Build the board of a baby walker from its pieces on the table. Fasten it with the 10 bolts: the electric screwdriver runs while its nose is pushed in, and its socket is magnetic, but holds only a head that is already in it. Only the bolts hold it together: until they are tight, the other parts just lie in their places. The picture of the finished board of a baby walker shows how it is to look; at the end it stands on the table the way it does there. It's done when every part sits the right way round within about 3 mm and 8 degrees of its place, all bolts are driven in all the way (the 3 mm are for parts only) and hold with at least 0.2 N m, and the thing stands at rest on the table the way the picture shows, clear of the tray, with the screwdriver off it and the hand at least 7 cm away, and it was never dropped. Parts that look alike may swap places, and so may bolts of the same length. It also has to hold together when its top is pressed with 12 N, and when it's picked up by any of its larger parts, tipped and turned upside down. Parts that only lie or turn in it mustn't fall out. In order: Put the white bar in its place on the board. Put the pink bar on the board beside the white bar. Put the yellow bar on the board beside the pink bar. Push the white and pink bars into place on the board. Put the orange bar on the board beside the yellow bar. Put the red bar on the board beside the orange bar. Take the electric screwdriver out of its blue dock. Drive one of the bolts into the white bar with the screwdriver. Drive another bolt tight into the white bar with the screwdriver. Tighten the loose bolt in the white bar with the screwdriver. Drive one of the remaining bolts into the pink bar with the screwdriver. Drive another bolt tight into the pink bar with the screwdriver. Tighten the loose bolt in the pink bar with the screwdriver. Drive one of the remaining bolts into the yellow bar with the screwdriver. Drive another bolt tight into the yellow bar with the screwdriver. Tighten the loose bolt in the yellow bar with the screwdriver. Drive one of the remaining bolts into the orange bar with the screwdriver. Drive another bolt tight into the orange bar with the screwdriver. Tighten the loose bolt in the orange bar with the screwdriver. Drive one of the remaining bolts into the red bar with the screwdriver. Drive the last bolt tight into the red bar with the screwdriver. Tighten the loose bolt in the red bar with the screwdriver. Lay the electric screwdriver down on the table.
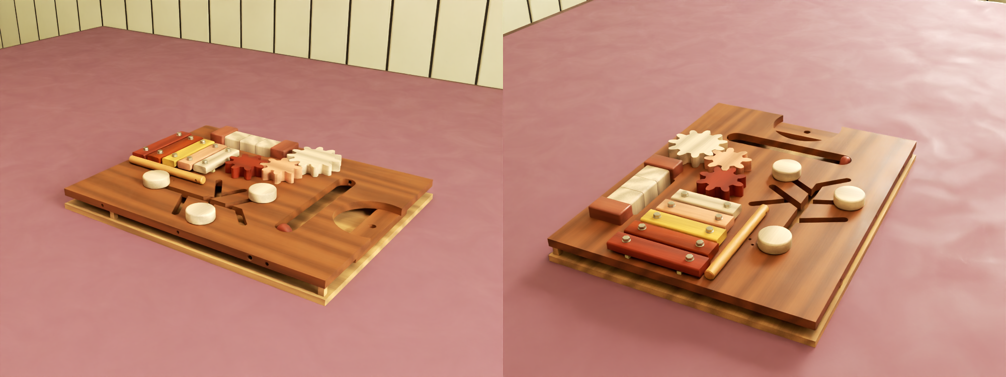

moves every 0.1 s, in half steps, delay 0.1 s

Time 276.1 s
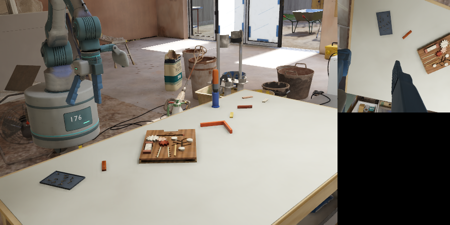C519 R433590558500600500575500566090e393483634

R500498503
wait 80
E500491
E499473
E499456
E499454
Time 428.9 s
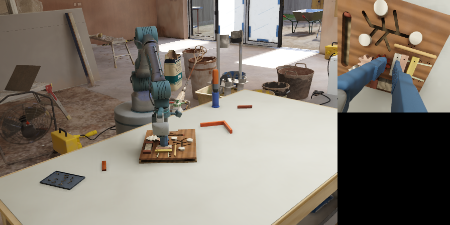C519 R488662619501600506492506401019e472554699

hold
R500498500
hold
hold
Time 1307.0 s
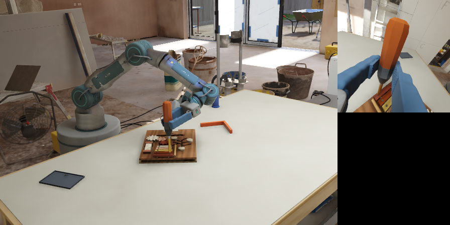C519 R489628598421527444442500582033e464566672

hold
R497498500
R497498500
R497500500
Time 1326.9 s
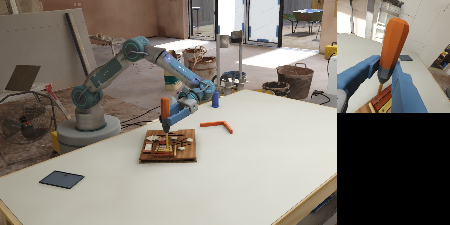C519 R486623597424527441439499579033e461562673

R406494480
R399494479500498500500
R396494476501496498500
R398496476501496498500
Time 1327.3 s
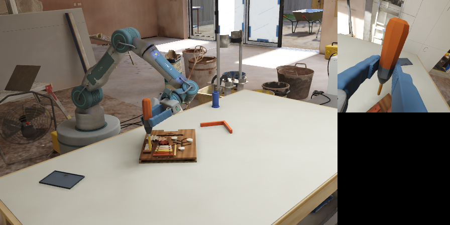C519 R466622593425527439437500577033e449551673

R399496478501496498500
R400498478
R399496479500498500500
R401494477500496500500
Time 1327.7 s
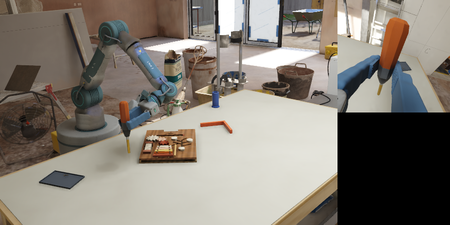C519 R442623587428528437434499575033e433541672

R399496478500496497500
R397498480500496497500
R397498479
R399496477500496500500
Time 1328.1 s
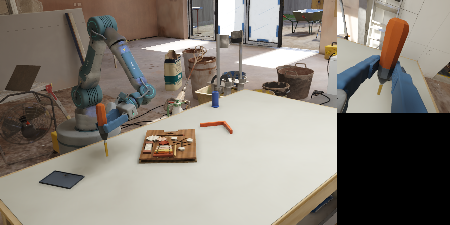C519 R422623583430529435432500573033e424536673

R399498477
R398500480500496500500
R401504479501496499500
R401510478500496497500
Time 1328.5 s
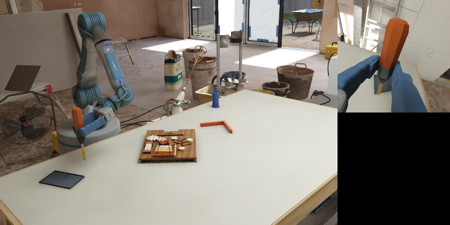C519 R401623577432529433430499571033e413533673

R411524479
R425538481500498500500
R452544488500498500500
R477540497
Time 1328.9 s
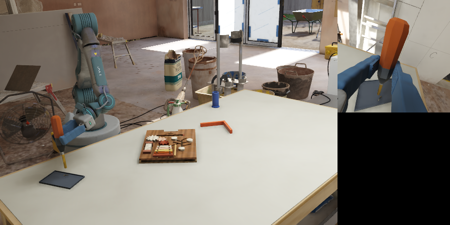C519 R382632573434530432428500569033e405533667

R494524503
R500508503
R500498503500498500500
hold
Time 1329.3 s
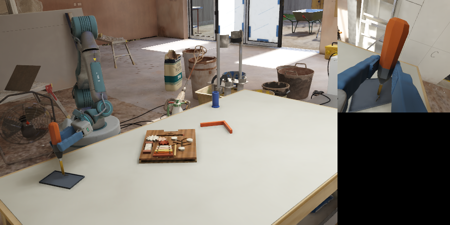C519 R381635573434530431428500569033e406535664

hold
hold
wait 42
R500496506
R500498508
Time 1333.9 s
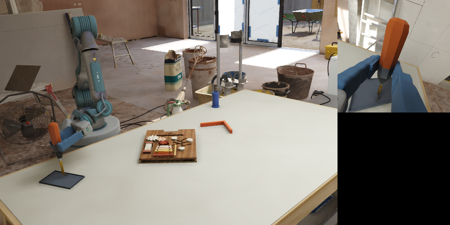C519 R381635573434530431428499569033e406535664

R500498511
R500498508
R500500506
R501502504
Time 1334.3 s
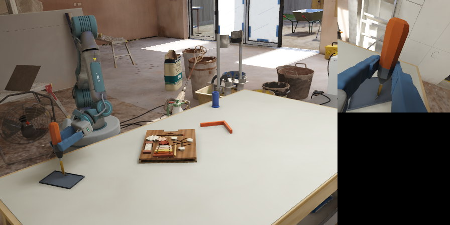C519 R381636574434530431427500569033e406535664

hold
R500498503
R498498504
R500500503
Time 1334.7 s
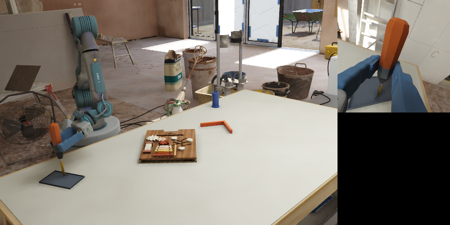C519 R381637574434530431427500569033e406535664

hold
R500498503
R500498503
R500498503
R500496503
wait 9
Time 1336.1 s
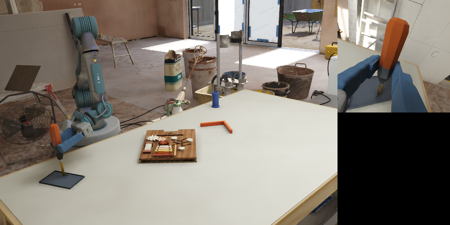C519 R381637574434530431427500569033e407535663

R500498503
R501498501499504499500
R503498497499514499500
R506496492499524501500
R508496488499530501500
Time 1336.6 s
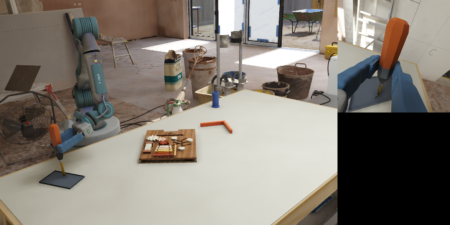C519 R382637573428530438435500576033e409537660

R508498488500534500500
R509498489500536500500
R509496489498536499500
R510496487497534501500
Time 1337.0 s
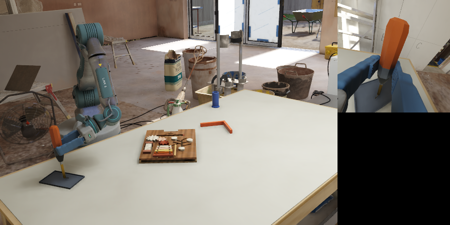C519 R384638570414531459457500590033e414544652

R509496486499534502500
R510496487499536502500
R510496489498536499500
R511496488498534500500
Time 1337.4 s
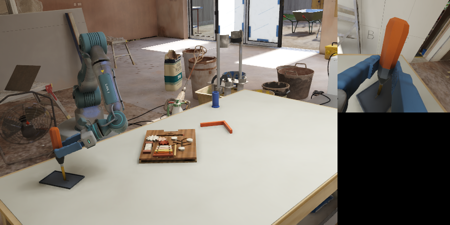C519 R386637567406531483482500598033e418553642

R512496488498534502500
R512496487500536502500
R513496487500534500500
R512496486498530500500
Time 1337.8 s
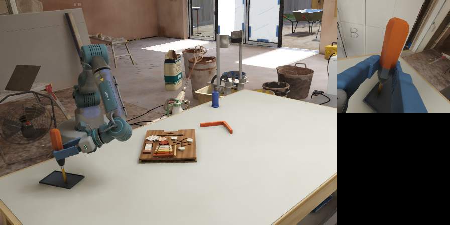C519 R389638564405531509509499600033e420565632

R511498485498524502500
R510496482500514502500
R507496484
R503498493498500500500
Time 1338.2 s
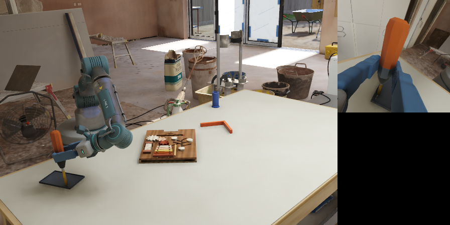C519 R391637560407531520521499598033e421574626

hold
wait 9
R500496502
hold
hold
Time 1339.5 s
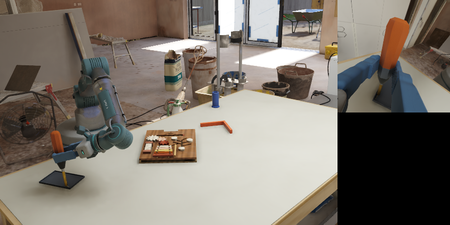C519 R391638559407531520521500598033e421574626

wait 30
R500498502
R500498500
hold
R498496500
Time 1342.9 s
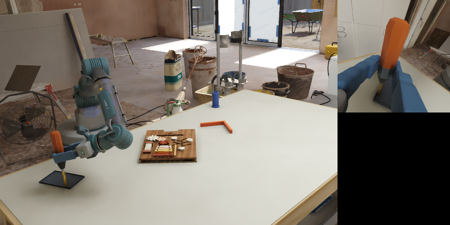C519 R391638559407531520521500598033e421575626

R498496500
hold
hold
R500496502
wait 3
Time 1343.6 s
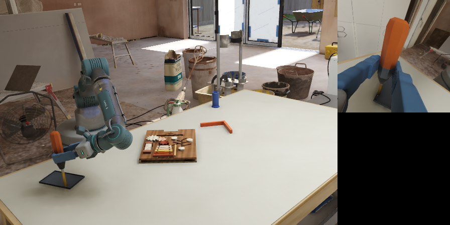C519 R391637559407531520521499598033e421575625

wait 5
R500494502
R498490502
R495484505497502495500
R488484511494506489500
R477488515490510480500
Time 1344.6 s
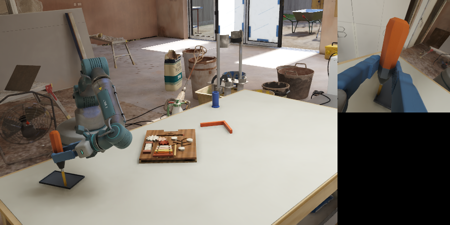C519 R390636559408533521522500598033e419572627

R470498520487512472500
R468502521485512467500
R468506520484512467500
R471508520485512467500
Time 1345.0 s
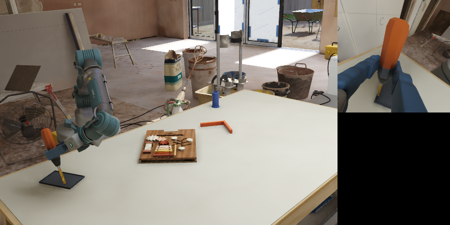C519 R384637563419554524530504595033e410562631

R471512521486514467500
R472514521485514467500
R472516522484514467500
R475518522484512468500
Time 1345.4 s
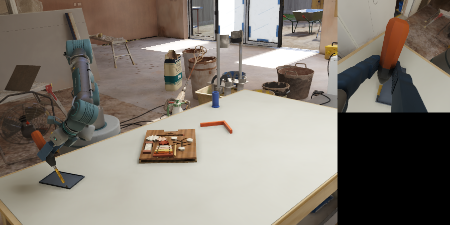C519 R377641567437574524541504591033e401553637

R479520521485512467500
R480522519487512469500
R483524518486514469500
R486528519484514468500
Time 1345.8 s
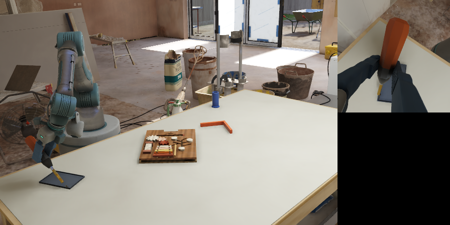C519 R372647570459589521550503587033e392547643

R488528519485512472500
R492524514489508479500
R498516508494506487500
hold
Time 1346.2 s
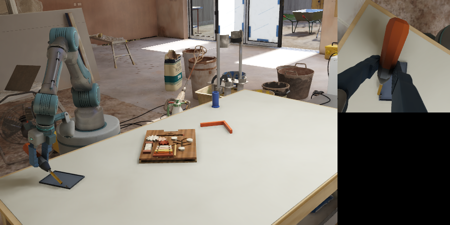C519 R370653573479597515557500582033e387544647

R501498504499500498500
hold
R500494503
hold
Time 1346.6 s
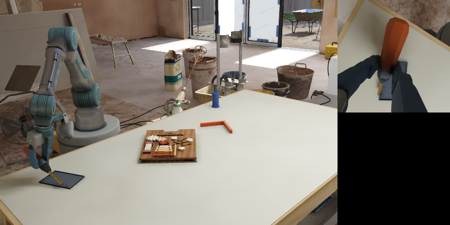C519 R370654574480597514558500582033e386544647

hold
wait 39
R501498504
R503500508500498500500
R506500508
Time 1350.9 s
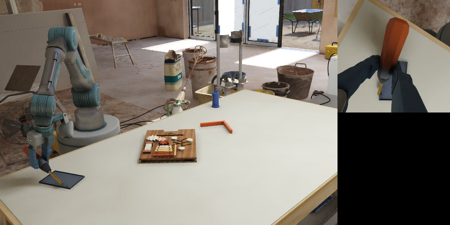C519 R370654574480597514558500582033e386544647

R506500508498496501500
R505502507
R505504504
R504502499
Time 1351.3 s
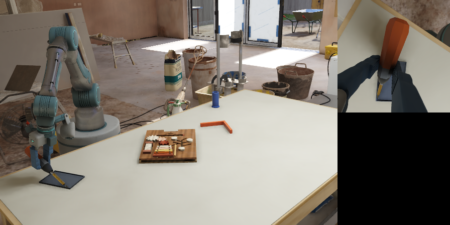C519 R371656575480597514556500583033e387543647

R503502498499500498500
R501502497497500495500
R499506498496500493500
R502506499494500494500
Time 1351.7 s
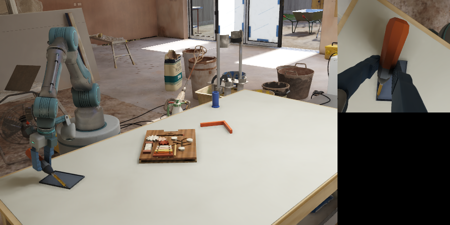C519 R372658574483598512555499583033e386544647

R504506499494502494500
R501514502490502488500
R496524505487502480500
R494524506485502481500
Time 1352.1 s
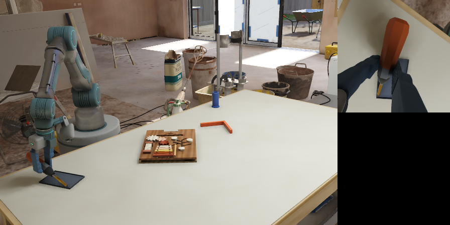C519 R372661574492600506555500584033e383542649

R495522503487502484500
R498512501492502491500
hold
hold
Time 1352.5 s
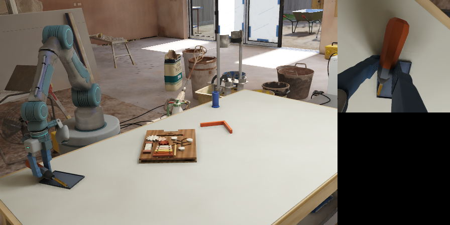C519 R371665574504600498555500584033e380542650

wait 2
R500498500
R501500502
hold
R503500501
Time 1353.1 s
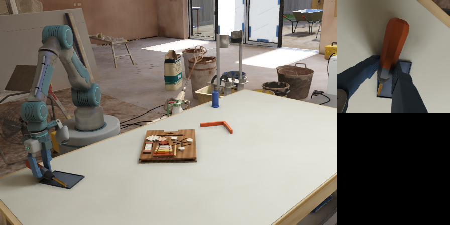C519 R372665574504600498555500584033e380542650

R504500499
R506498501
R506498501
hold
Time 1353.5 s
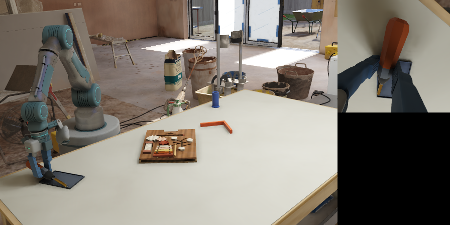C519 R372666574504600497555500583033e380542650

hold
hold
hold
hold
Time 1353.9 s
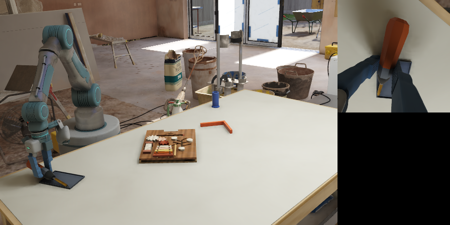C519 R372666574503600497556500583033e381542650

R500496500
R498494501
hold
hold
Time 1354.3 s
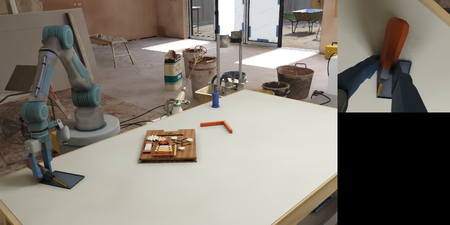C519 R372666574503600498555500583033e380542650

R500496500
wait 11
R498496501
hold
hold
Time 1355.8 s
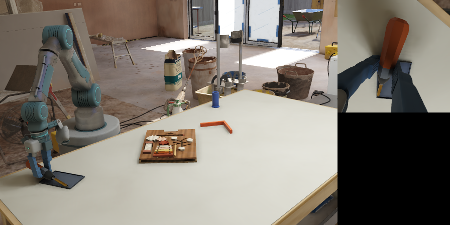C519 R372666574503600498555500584033e380542650

hold
R501498502
R504500502
R506500501
hold
R504500499
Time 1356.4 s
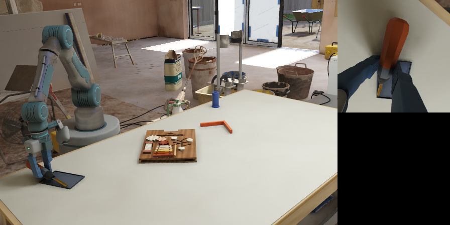C519 R372666574504600497555500583033e380542650

hold
R504498499
hold
hold
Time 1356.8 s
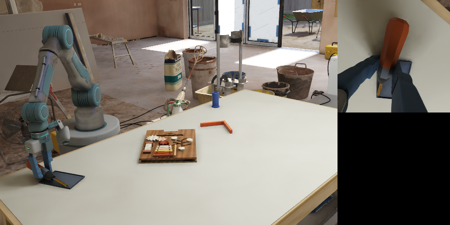C519 R372666574504600498555500583033e381542649

hold
R501496502
R500496500
R498494501
R497494502
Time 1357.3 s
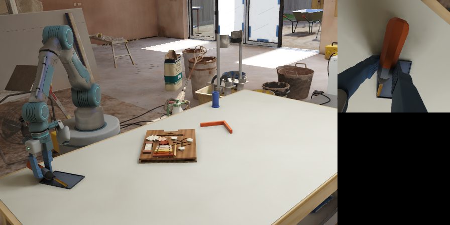C519 R372666574503600498555500583033e381542649

hold
R499494503
hold
hold
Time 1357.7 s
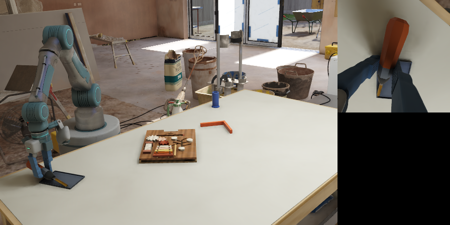C519 R372666574503600498555500583033e381542650

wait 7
R499488503501502502500
R499476506502502503500
R502466506504500509500
R502458506506500513500
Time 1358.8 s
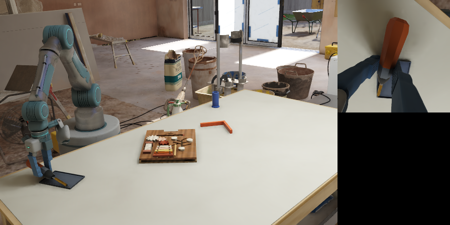C519 R372663575501600500556500583033e382541651

R504456502509500513500
R503458501508500512500
R503470501506500508500
hold
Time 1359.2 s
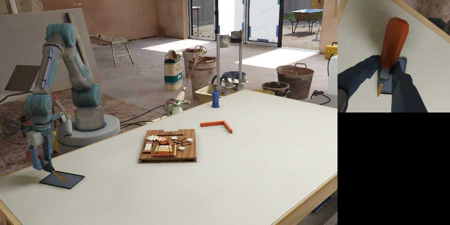C519 R373655575492600506556500583033e384540652

hold
R499496503
hold
hold
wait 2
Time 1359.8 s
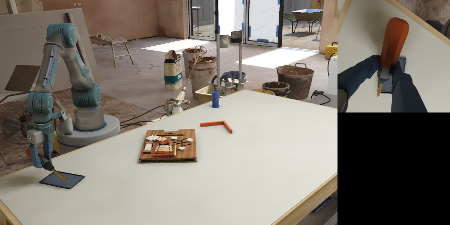C519 R373655575492599506556499583033e384540652

hold
hold
hold
hold
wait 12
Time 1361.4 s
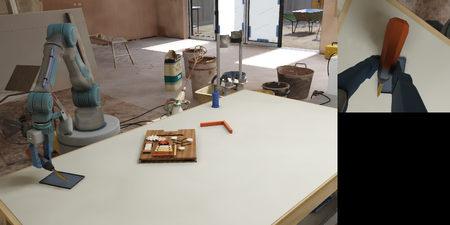C519 R373655575492599506556499583033e384540652

R501478502499496506500
R506456501501492512500
R525436505500488519500
R545428512501482525500
